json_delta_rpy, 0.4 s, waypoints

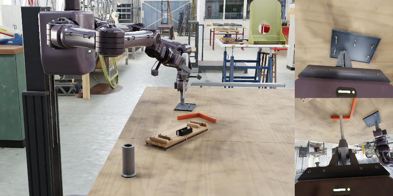R 561 26 1009, 64 55 -54, -65 76 -1, 29. L 546 359 781, 0 0 -100, -9 -100 0, 2. Base. Camera 561 -1653 1265, -10 97 -22, 99 10 0

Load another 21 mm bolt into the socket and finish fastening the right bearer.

{"right": {"position": {"x": -0.8, "y": -0.2, "z": 1.2}, "rotation": {"roll": 0.1, "pitch": -0.1, "yaw": 0.0}, "grip": 0.00}, "left": {"position": {"x": -2.3, "y": -49.7, "z": 37.1}, "rotation": {"roll": -7.9, "pitch": -7.8, "yaw": -5.7}, "grip": 0.00}}
